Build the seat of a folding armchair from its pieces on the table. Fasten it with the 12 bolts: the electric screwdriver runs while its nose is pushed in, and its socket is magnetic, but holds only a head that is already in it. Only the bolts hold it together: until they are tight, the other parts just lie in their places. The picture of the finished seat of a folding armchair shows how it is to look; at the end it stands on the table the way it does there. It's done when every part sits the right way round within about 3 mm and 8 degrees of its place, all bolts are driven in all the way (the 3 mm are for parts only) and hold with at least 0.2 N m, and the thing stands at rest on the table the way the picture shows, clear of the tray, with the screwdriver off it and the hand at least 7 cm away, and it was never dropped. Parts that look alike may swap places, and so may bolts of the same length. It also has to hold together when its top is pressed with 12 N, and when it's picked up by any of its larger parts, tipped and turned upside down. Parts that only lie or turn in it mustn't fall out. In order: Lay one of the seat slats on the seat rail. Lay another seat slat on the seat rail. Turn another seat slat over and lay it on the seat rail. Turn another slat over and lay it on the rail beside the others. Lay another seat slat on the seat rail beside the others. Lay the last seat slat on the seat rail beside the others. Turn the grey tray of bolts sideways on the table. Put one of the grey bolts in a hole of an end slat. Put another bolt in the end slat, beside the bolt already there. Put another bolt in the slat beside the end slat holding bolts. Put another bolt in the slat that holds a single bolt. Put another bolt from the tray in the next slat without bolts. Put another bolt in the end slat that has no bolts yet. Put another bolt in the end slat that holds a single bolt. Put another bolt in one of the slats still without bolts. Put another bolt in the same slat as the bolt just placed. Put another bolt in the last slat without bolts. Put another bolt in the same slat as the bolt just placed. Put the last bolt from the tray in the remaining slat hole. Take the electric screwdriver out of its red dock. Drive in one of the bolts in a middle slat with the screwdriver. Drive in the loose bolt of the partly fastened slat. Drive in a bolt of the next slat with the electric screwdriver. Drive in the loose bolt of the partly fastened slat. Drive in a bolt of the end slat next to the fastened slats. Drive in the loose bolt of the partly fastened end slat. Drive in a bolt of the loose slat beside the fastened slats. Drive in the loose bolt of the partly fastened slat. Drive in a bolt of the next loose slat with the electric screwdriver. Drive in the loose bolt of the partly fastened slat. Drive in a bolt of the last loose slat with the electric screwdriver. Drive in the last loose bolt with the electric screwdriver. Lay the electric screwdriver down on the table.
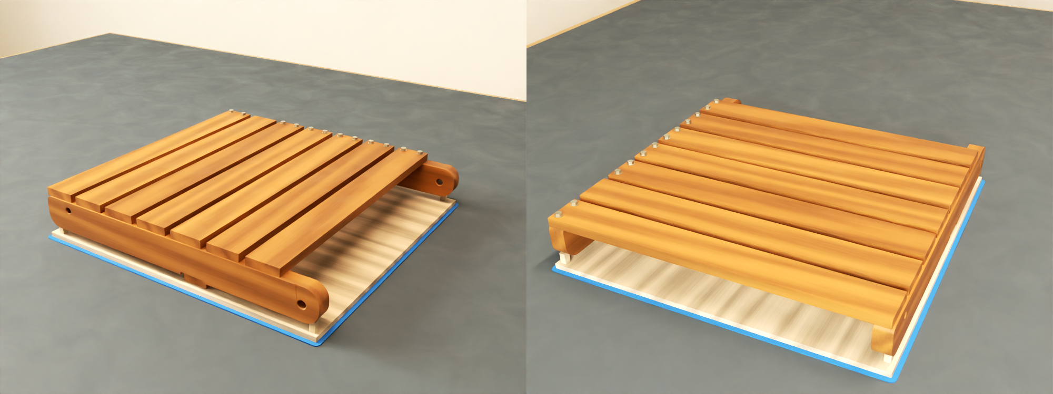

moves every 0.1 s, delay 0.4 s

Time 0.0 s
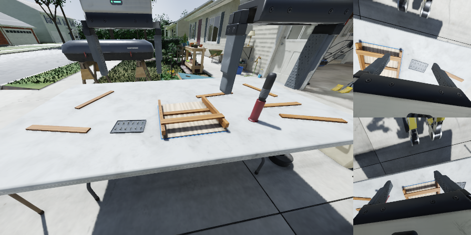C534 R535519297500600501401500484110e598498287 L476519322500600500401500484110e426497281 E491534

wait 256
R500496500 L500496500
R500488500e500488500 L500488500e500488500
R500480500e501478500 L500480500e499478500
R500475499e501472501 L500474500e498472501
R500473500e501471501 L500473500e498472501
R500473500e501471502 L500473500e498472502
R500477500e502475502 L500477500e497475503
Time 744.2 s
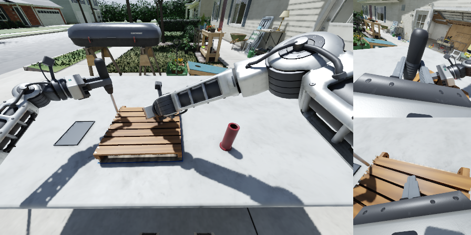C540 R473588364459562567585500553000e554519304 L435549366576503565565500424034e389571263 E500540

L500503501
L500503501
L500503501
L500504502
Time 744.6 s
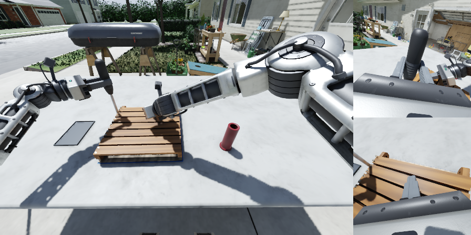C540 R473588364459562567585500553000e554519304 L435549366576503565565500424034e389572263 E500540

L500505502
L500506502
L500507501
L499507501
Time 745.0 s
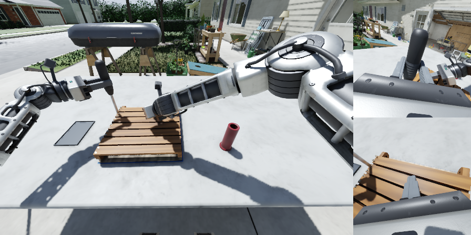C540 R473588364459562567585500553000e554519304 L435550366576502565565500424034e390572262 E500540

L500508502
L500508502
L500509502
L500509501
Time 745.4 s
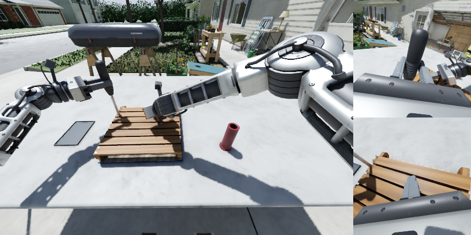C540 R473588364459562567585500553000e554519304 L435550366576502565565500424034e390572262 E500540

L500508501
L500508501
L500508501
hold
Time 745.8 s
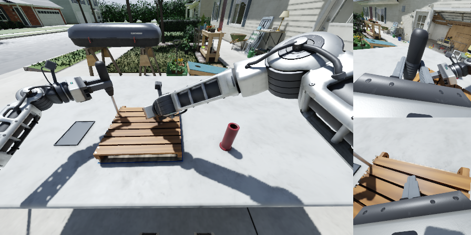C540 R473588364459562567585500553000e554519304 L435551366576502565565500424034e390573262 E500540

hold
hold
hold
hold
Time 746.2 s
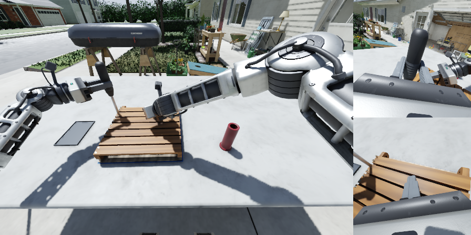C540 R473588364459562567585500553000e554519304 L435551366576501565565501424034e390573262 E500540

hold
hold
hold
hold
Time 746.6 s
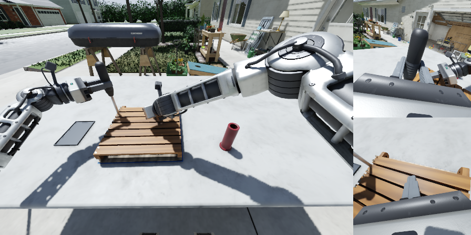C540 R473588364459562567585500553000e554519304 L435551366576501565565501424034e390573262 E500540

hold
hold
hold
hold
